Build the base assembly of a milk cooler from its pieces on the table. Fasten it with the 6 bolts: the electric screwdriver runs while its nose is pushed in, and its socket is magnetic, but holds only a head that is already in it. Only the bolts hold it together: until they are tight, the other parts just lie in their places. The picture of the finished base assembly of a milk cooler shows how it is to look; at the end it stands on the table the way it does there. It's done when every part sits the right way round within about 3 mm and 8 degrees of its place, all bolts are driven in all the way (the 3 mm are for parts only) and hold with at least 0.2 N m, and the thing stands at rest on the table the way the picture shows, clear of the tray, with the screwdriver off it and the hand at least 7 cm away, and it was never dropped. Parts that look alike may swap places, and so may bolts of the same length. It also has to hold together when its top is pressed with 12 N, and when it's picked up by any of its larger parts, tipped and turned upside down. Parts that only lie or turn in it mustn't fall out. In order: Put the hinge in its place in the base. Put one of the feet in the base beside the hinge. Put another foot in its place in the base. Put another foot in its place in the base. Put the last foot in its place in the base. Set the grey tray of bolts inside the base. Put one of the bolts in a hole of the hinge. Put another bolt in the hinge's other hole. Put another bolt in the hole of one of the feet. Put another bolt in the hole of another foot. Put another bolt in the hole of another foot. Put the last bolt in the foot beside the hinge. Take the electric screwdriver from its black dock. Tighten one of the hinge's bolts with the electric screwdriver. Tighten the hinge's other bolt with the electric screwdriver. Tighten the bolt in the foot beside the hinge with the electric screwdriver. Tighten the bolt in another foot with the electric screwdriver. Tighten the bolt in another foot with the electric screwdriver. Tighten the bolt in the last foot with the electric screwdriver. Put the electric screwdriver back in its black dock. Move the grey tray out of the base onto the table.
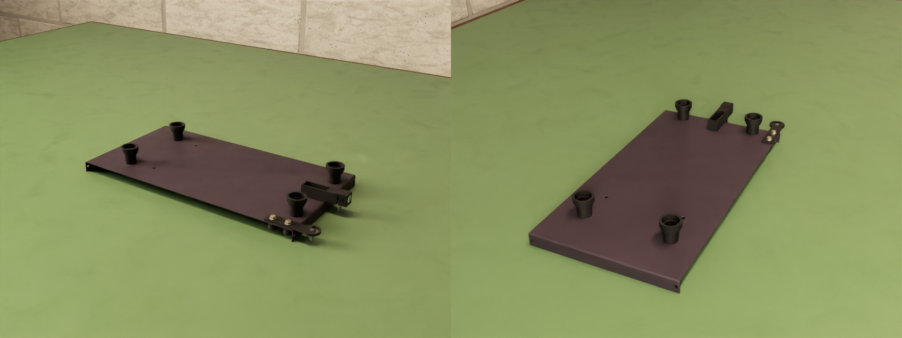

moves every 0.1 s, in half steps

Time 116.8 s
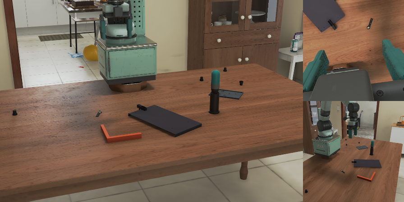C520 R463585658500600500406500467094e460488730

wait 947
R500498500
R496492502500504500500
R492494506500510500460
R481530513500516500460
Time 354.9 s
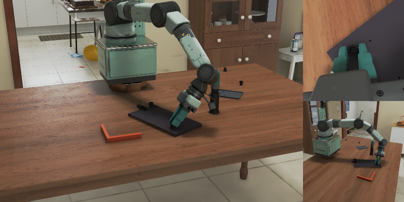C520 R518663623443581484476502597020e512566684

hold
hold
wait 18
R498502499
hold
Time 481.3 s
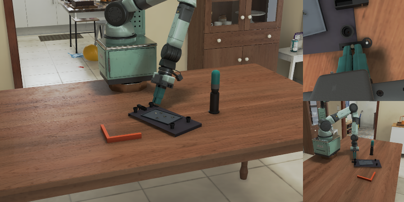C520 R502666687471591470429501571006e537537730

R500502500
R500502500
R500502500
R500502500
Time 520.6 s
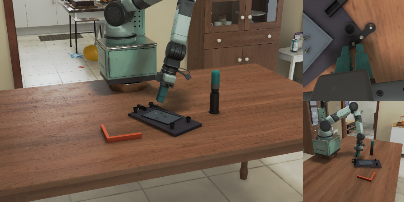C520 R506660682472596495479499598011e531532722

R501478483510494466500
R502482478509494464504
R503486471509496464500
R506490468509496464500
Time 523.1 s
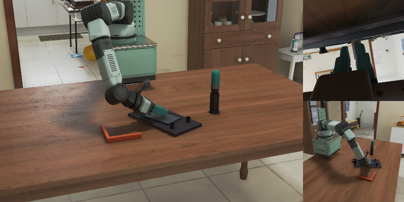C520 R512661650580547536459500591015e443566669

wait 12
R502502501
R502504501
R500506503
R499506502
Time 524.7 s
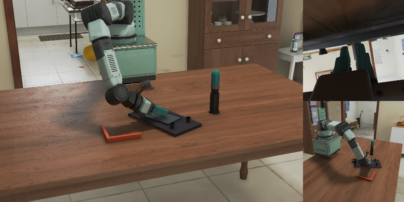C520 R512662650580547536459500591015e443566668

R499506502
R500506500
hold
hold
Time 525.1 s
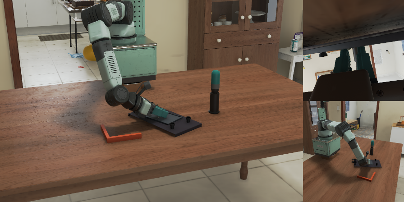C520 R512663650580547536459500591015e443567668

R500500500500500500485
hold
hold
hold
hold
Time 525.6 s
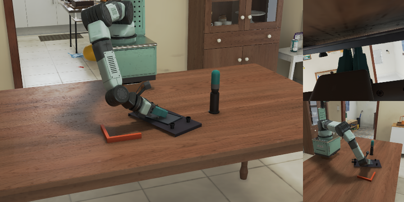C520 R512663650580547536459500591006e443567668

hold
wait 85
R500496500
R500484500498500506500
R501474498495498512500
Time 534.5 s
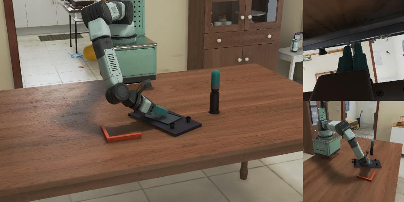C520 R512661650579550536459500591006e444565669

R502472494491496521500
R505478488487496528500
R508480484486496533500
R508484481485494534500
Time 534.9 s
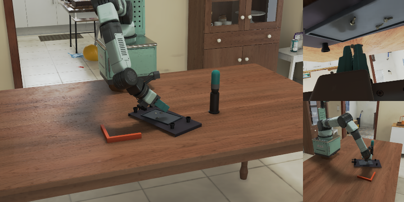C520 R513657648568565533457499590006e452551670

R508486475483494533500
R509488471483496533500
R510490469483496533500
R511490468482494534500
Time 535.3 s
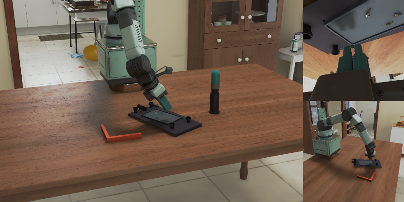C520 R515654641546585525453499588006e467541674

R512494466482494534500
R511498468483496533500
R512498466482496532500
R510498466482496532500
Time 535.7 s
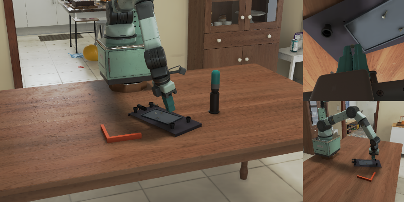C520 R517653634523596515451498587006e484538679

R510500466480496533500
R510504469480494533500
R509508474480494533500
R505512478482496532500
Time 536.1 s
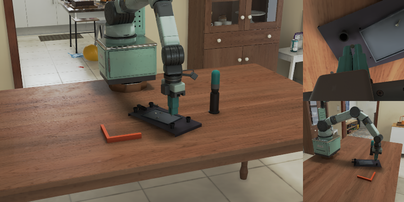C520 R519654628499600501448498585006e500540684

R507516482480496530500
R506518487480496530500
R505518491481496526500
R502518494486496520500
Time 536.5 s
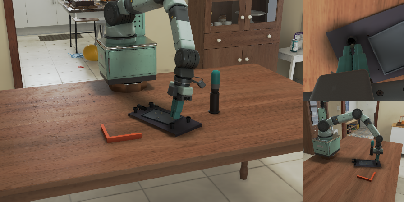C520 R520658625479597488446499584006e515547691

R500518497494498511500
R498514499
hold
hold
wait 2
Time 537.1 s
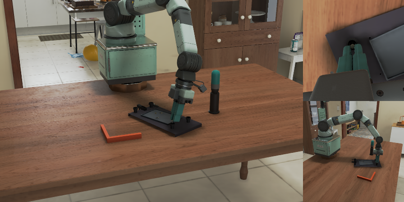C520 R520660625476596486445498584006e518550693

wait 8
R500502500
R498506499
R498508499
R498508499
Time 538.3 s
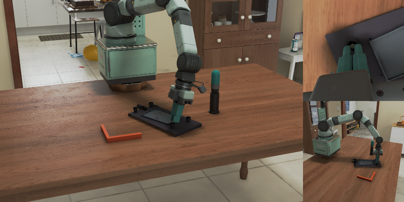C520 R520661625476596487445498584006e518551692

R500506500
R500504500
hold
hold
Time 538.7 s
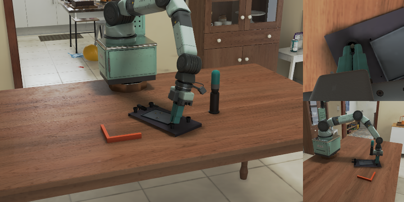C520 R520662625476596486445498584006e518552692

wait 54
R500500500500500500515
R500500500500500500505
hold
hold
R500496500499500502500
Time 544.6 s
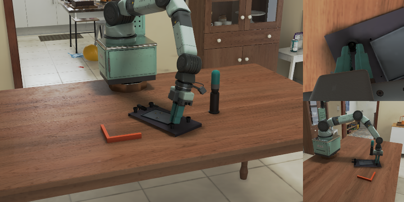C520 R520662625476596486445498584011e518552692

R497482500497504503500
R493472505495510509500
R489472514490516515500
R484476523488520521504
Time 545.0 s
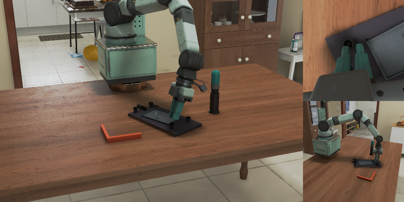C520 R518657626469594484451499587011e521550696

R477482528488524524500
R472488534490524525500
R469494537490522525500
R467498540490524525500
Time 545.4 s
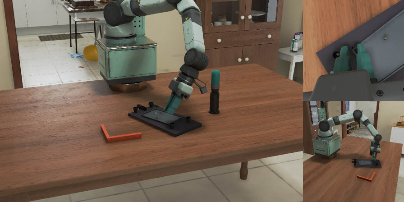C520 R513654633451585484467499594015e530553705

R466502542491524526500
R466504542493524528500e525540523
R469508537494524529500
R473514532495524527500
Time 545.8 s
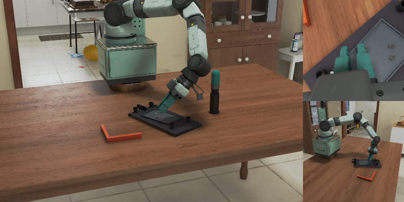C520 R506655641432573490485500599015e536561711

R479520529497522526500
R483524520499520523500
R491528511500514518500
R495522503500508510500
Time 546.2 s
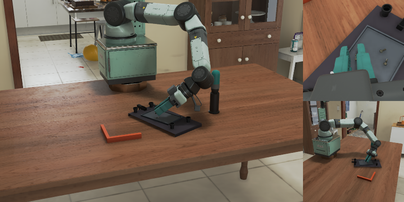C520 R502659646421561499498500600015e537575710

R499512502499504504500
hold
hold
hold
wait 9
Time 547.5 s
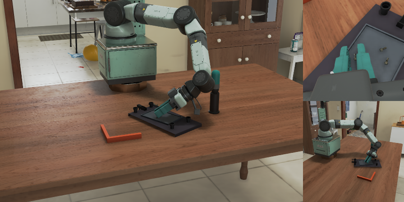C520 R502661646419559500501500600015e536577709

R501504498
R500506497
R498508499
R500506500
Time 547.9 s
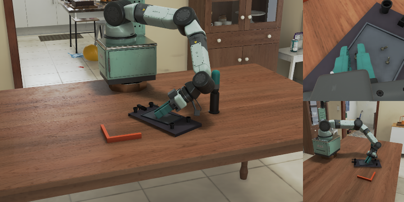C520 R502663646419559500501500600015e536578709

R500504500
R500504500
hold
R500502500
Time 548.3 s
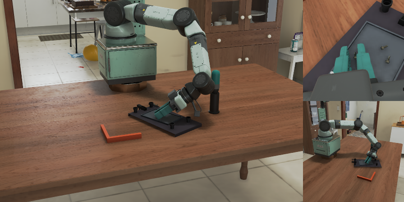C520 R502663646419559500501500600015e536579709

R500500500500500500485
hold
hold
hold
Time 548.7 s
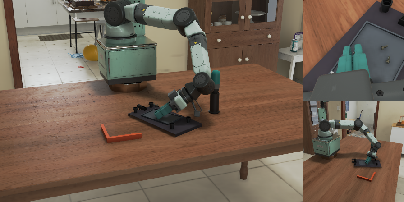C520 R502663646419559500501500600006e536579709

hold
hold
hold
hold
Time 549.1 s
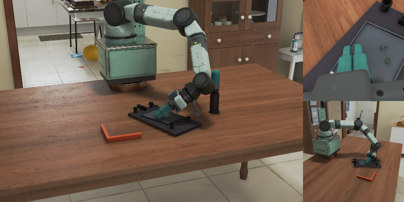C520 R502663646419559500501500600006e536579709

hold
hold
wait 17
R500496500501500498500
R500484500499498494500
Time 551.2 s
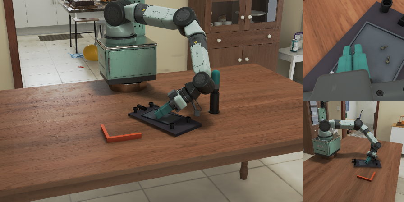C520 R502663646420559500501500600006e536578709

R503474497499498489500
R508472496501496477500
R514476496500496469500
R519478495499496463500
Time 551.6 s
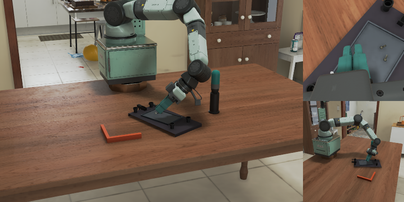C520 R504657645431573498498501600006e536565709

R524482494499496463500
R529484493501496462500
R532488493501494464500
R536488491502494463500
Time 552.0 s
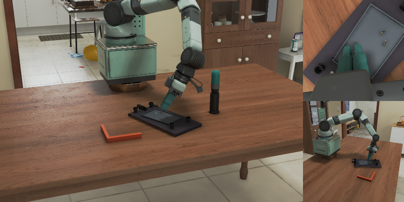C520 R510654643454589496494502600006e531550707

R538492492502496463500
R539494491501496462500
R539496491501496462500
R537496489502496463500
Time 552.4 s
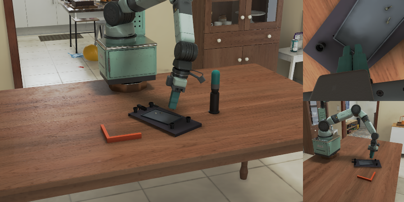C520 R519653641480598496492503600006e521539702

R536498491502496463500
R537502489502496463500
R536504491502496463500
R532508493502496463500
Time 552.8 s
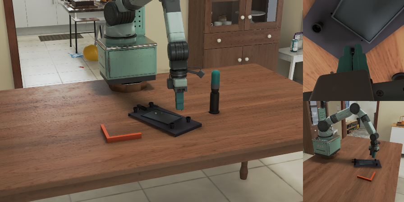C520 R526654639507600497489504599006e509534694

R528512492502496463500
R525516492505496463500
R519520495504496464500
R512520495503496468500
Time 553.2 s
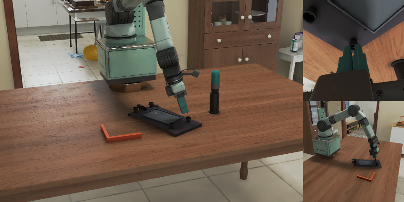C520 R531656638530595499488505599006e492535683

R508522496502498476500
R504520498503498487500
R502514501
R500506500
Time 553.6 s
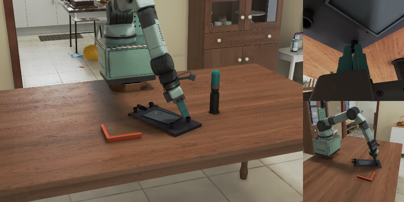C520 R532660638541591501487505599006e483540677

hold
R499502502
hold
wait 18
R500502500
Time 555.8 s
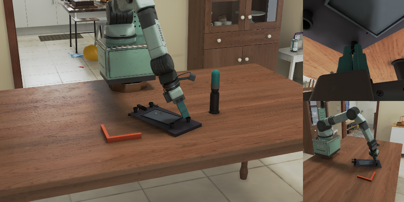C520 R532661638541591501487504599006e483540677

R500504500
R500504500
R498502499
R498502499
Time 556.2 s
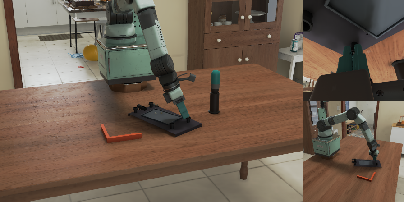C520 R532661638541591501487504599006e483541677

hold
hold
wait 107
R500500500500500500514
R500500500500500500505
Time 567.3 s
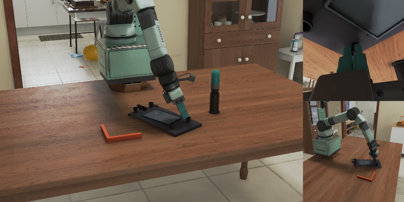C520 R532661638541591501487504599012e483541677

hold
R500492500500496497500
R500482500500490497500
R499478502501480496500
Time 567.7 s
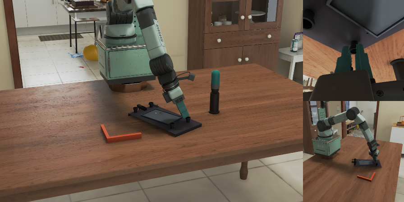C520 R532660638542591503484505599011e482540677

R497482503502470494500
R493488505504466493500
R491488508505464491500
R490490509505462491500
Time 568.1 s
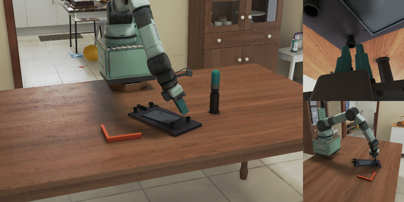C520 R531656639544588515460504592011e478542675

R490490509506464492500
R488492511506464492500
R485494511505464494504
R485496511507464495500
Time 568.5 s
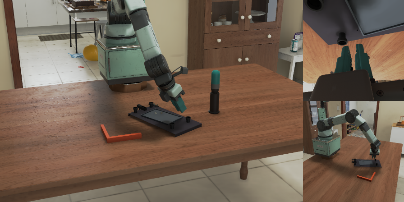C520 R528654641543585531437504578011e476546673

R486496514508464494500
R484496516508464494500
R484498516508462494500
R484498516508462496500
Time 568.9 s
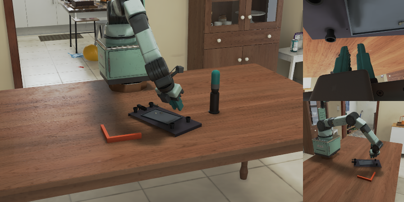C520 R524654644536581546418503558015e476552671

R482498516508464496500
R482498516508464496500
R482500516510464498500
R483500517508462499500
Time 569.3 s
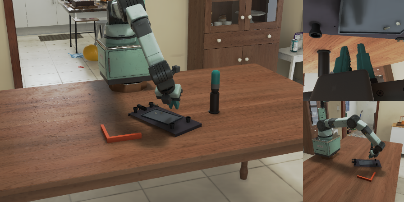C520 R521653648523577559406502534015e478558670

R482500516508462499500
R482500516508464499500
R482502516510464500500
R484502516510462500500
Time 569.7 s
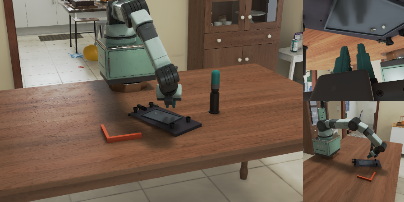C520 R517653651506573568400502507015e483564671

R484502516510462500500
R484502516509464502500
R483504517509464502500
R484504516510462503500
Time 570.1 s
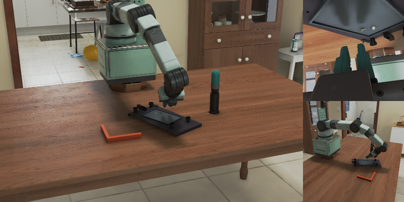C520 R513654654486568572402501480015e489569672

R486504514509462505500
R486506514507462504500
R487508513507464504500
R488510511508464506500
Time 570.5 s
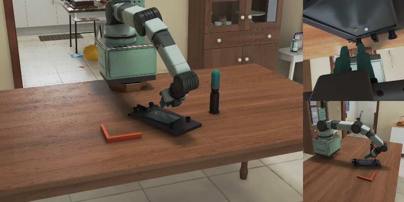C520 R510655657465563569411501454015e495573674

R487510510508462506500
R487510510506464505500
R491512511506464505500
R494512508506464508500
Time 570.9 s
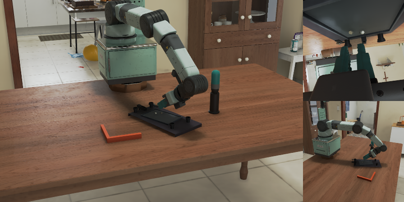C520 R508657659444558560427500431015e502575677

R493514505506464508500
R496516502503472505500
R499518502502482504500
R499512502500490503500
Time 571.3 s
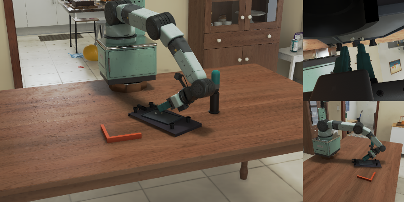C520 R507661660430553548443500418015e508578681

hold
hold
hold
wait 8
R500504500
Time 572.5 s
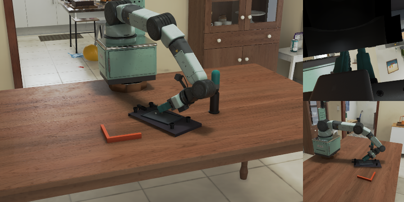C520 R507661660429553547444500417015e508578681

R498506499
R498508499
R501506498
R502506501
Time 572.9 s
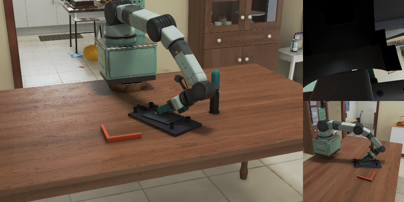C520 R507663660429553547444500417015e508580681

R500504500
hold
R498502499
R500502500500500500485
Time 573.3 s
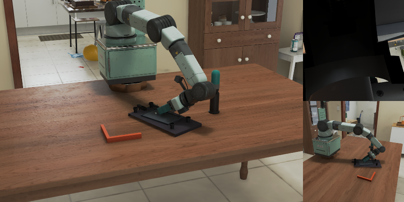C520 R506663660429553547444500417015e508581681

hold
hold
hold
hold
